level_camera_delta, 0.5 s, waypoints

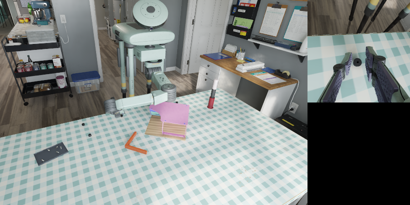R -206 743 1069, 8 68 73, 94 -29 17, 28. Base. Camera 777, 2 52 85, 100 -3 0

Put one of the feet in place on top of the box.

R500507500500500500484 B500500500
